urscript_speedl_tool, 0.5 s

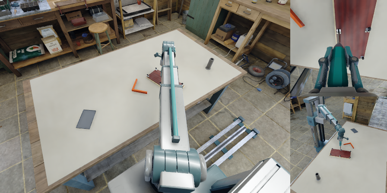R 145 752 802, -1 100 -2, 68 2 73, 28. Base. Camera 902, 0 79 61, 100 0 0

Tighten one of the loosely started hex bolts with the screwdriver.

speedl(in_tool([0.006, -0.001, 0.001, 0.00, 0.00, 0.00]), a=5)
rq_move(255)
set_base([0.000, 0.000, 0.000])
